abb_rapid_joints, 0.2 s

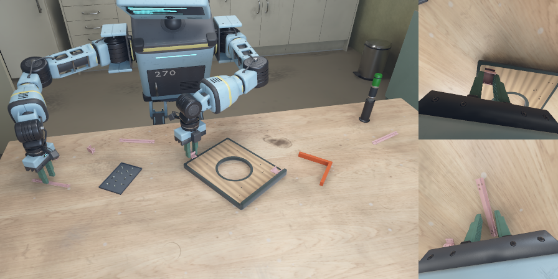R joints 121 67 -104 77 -87 77 -57, 532 -527 34, 0 0 -100, 92 -40 0, 28. L joints 121 10 -96 80 -89 83 99, 541 4 73, 0 0 -100, -49 87 0, 21. Torso joints 349. Base. Camera 1521 -96 876, -79 14 -60, 18 98 -1
T_ROB_R: MoveAbsJ [121.1,67.0,-104.0,76.8,-86.7,76.5,-56.8], vmax, fine, tool0;
T_ROB_R: g_MoveTo 28.4;
T_ROB_L: MoveAbsJ [120.9,9.9,-96.5,79.6,-88.9,83.4,98.9], vmax, fine, tool0;
T_ROB_L: g_MoveTo 21.1;
Set_torso [348.9];
Set_base [0.0,0.0,0.0];

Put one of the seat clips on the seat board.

T_ROB_L: MoveAbsJ [119.8,9.6,-97.2,78.4,-90.0,82.5,101.5], vmax, fine, tool0;
T_ROB_L: g_MoveTo 15.2;
